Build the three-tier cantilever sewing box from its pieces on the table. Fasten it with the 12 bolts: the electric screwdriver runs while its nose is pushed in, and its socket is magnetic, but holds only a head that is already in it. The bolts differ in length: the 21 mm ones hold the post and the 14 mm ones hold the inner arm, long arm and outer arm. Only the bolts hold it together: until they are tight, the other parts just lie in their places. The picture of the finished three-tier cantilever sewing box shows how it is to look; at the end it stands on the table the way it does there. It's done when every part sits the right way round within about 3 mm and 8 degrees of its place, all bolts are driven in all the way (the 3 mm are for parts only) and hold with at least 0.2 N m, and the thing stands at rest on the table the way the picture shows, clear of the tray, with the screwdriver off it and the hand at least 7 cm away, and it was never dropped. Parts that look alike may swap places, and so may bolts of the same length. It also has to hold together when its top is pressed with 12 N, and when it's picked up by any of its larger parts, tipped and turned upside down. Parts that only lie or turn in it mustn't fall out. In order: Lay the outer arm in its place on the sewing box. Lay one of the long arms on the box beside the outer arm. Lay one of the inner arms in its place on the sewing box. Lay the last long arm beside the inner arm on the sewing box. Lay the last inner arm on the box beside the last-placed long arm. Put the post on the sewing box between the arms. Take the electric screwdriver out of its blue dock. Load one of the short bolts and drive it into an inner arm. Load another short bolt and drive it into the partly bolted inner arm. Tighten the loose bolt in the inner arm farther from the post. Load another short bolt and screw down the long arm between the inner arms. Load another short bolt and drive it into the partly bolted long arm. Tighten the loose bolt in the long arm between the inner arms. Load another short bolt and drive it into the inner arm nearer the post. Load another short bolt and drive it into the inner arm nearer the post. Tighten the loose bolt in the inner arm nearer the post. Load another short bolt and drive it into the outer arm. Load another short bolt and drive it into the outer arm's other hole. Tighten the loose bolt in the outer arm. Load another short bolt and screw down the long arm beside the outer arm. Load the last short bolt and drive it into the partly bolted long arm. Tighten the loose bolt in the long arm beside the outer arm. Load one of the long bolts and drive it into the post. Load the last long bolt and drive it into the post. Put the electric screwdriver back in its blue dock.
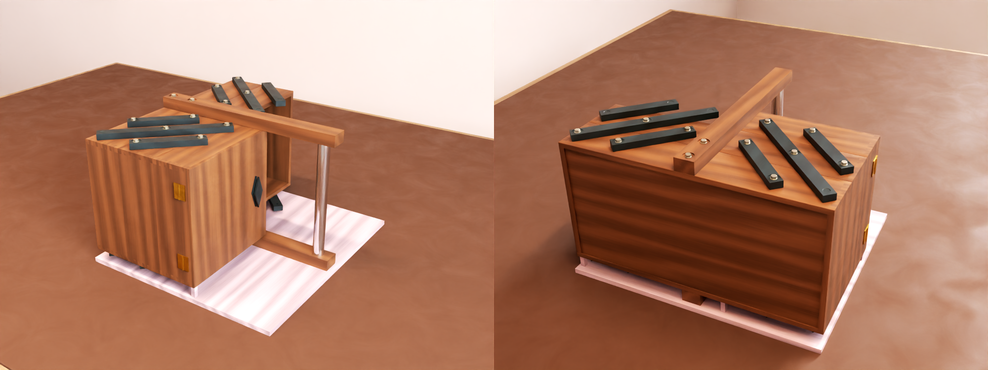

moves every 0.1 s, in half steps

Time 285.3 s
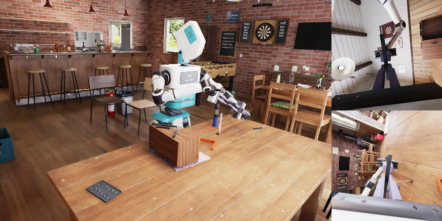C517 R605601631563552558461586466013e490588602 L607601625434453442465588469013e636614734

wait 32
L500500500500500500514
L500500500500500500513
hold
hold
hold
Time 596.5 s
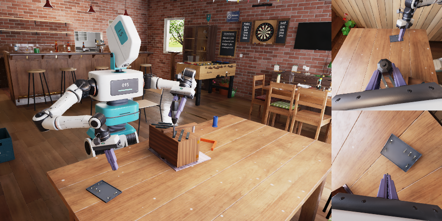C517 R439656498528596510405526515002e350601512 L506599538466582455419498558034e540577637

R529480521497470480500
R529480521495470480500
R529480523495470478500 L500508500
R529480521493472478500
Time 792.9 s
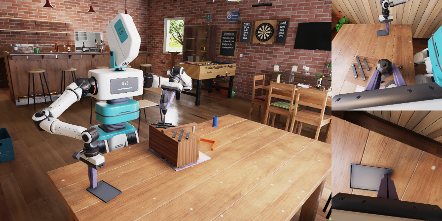C517 R414672483501600504421498561002e349601513 L493600582466582454418498558034e541579678

hold
hold
Le498532484
hold
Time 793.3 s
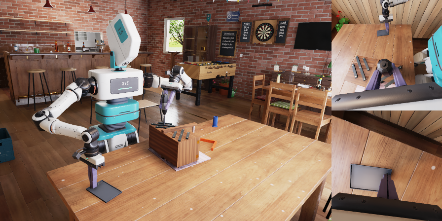C517 R414672483501600504421498561002e349601513 L493600582466582454418498558034e541582676

L500508498
L500504498
L500496498
L500484500
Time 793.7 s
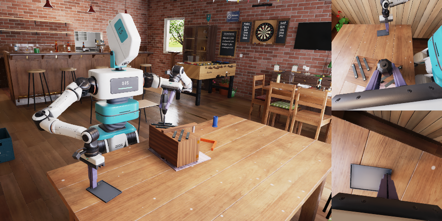C517 R414672483501600504421498561002e349601513 L493599582466582454418498558034e541583675

L494478500502504500500
L484470502502510500500
L474476503500520500500
L464486505500528500500
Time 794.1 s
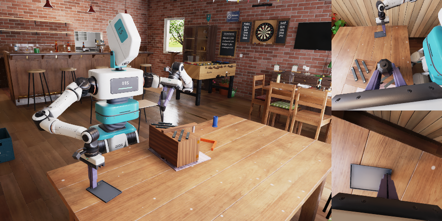C517 R414672483500600504421498561002e349601513 L489595583462583458423497564034e542581670

L458494507500532500500
L454498509500536502500
L454498511500536502500
L456496511500534500500
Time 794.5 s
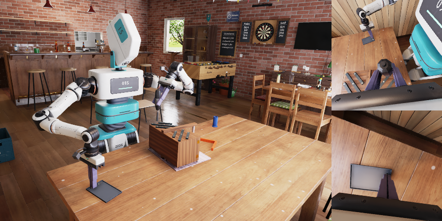C517 R414672483500600504421498561002e349601513 L480594586452582469443497582034e542583662

L462496509500530500500
L472498505500524500500
L484498504500514500500
hold
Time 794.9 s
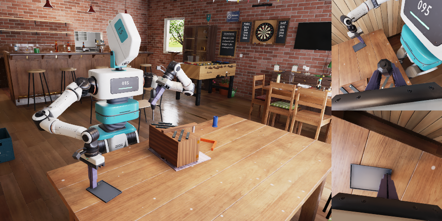C517 R414672483500600504421498561002e349601513 L474594589448582478458497591034e542583656

hold
hold
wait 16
L500500498
L500502498
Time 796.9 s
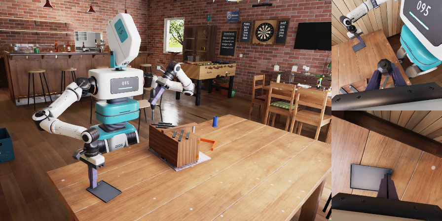C517 R414672483500600504421498561002e349601513 L473594589448582478458497591034e542583656

L500504498
L500510498
L500514496
L502514496
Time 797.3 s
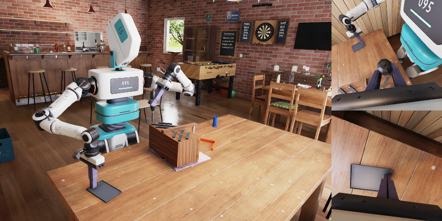C517 R414672483500600504421498561002e349601513 L473596588448582478458497591034e542585657

L502512498
L500508498
L500506498
L500504498
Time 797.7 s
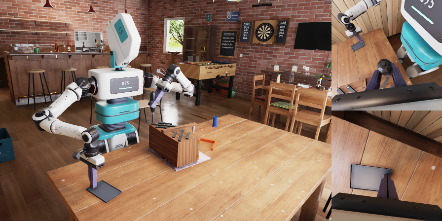C517 R414672483500600504421498561002e349601514 L473598588448582478458497591034e542586657

L500504500
L500504500
L500506498
L500508498
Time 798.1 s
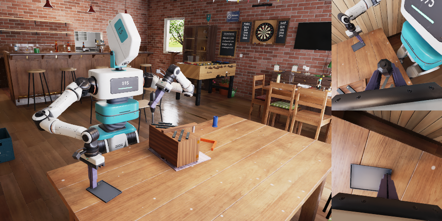C517 R414672483501600504421498561002e349601514 L473599588448582478458498591034e542586658

L500510498
L500510498
hold
L502508498
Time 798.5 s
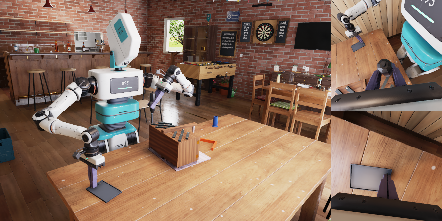C517 R414672483501600504421498561002e349601514 L473599588447582478458497591034e542586658

hold
L504510498
hold
hold
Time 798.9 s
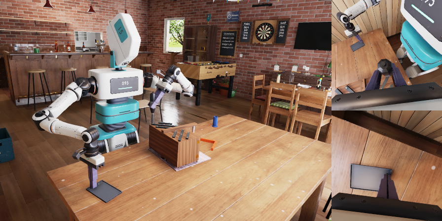C517 R414672483501600504421498561002e349601514 L473599589447582479458497591034e542586658

hold
hold
L500510498
hold
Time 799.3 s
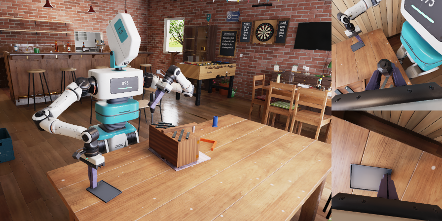C517 R414672483501600504421498561002e349601514 L473599589447582479458497591034e542587658

hold
hold
hold
L500510498
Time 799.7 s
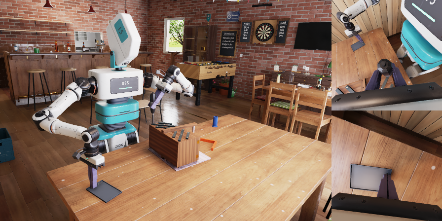C517 R414672483501600504421498561002e349601513 L473600589448583478458497591034e542586658

hold
hold
L500508496
hold
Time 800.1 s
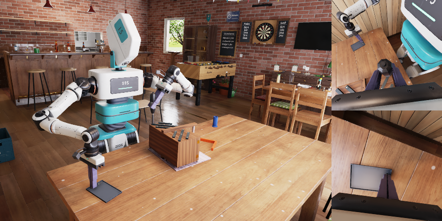C517 R414672483501600504421498561002e349601514 L473600589448583478458497591034e542587658

hold
hold
L500508498
hold
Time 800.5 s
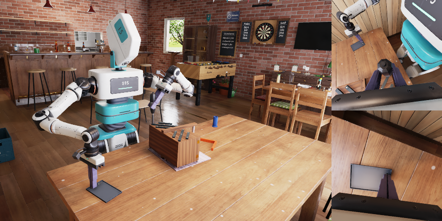C517 R414672483501600504421498561002e349601514 L473600589448583478458498591034e542587658

hold
hold
hold
L500508496
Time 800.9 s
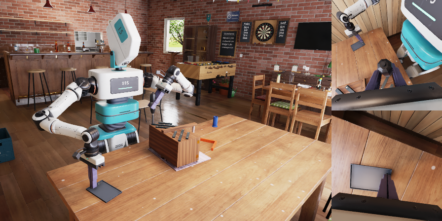C517 R414672483501600504421498561002e349601513 L473600589448583478458498591034e542587658

hold
hold
L500508498
hold
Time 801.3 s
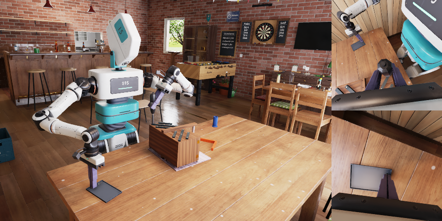C517 R414672483501600504421498561002e349601514 L473600589448582478458498591034e542587659

hold
hold
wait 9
Le507464524
hold
